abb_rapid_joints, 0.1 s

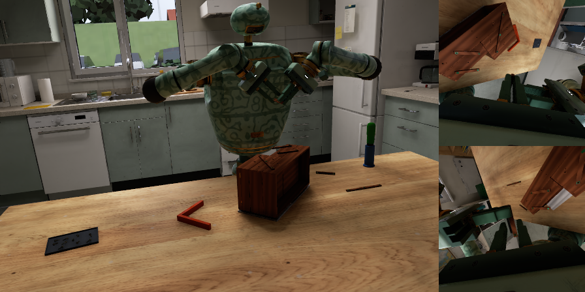R joints 88 39 -65 117 -100 79 53, 416 -17 367, 0 70 -71, 0 -71 -70, 22. L joints 92 37 -72 110 -95 73 -130, 443 6 355, 0 -71 -71, 0 -71 71, 6. Torso joints 326. Base. Camera 1523 -427 538, -94 17 -28, 20 98 -7
T_ROB_R: MoveAbsJ [88.1,39.3,-65.0,116.7,-99.5,78.6,53.4], vmax, fine, tool0;
T_ROB_R: g_MoveTo 21.6;
T_ROB_L: MoveAbsJ [91.9,37.4,-72.4,110.4,-95.5,73.1,-129.6], vmax, fine, tool0;
T_ROB_L: g_MoveTo 6.2;
Set_torso [326.0];
Set_base [0.0,0.0,0.0];

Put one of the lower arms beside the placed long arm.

T_ROB_R: MoveAbsJ [87.3,37.9,-65.9,116.8,-101.2,77.3,54.9], vmax, fine, tool0;
T_ROB_L: g_MoveTo 0.0;
Set_base [0.0,0.1,0.0];
